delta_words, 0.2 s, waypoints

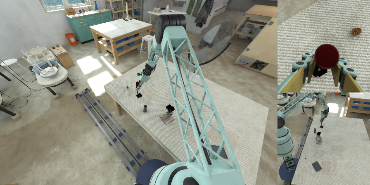R -13 866 805, -39 92 1, 1 0 100, 34. Base. Head 12 50. Camera 1014, 0 77 64, 100 0 0

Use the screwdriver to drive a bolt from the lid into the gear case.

R down 5 tipleft 1 close 14 B500501500 E498501
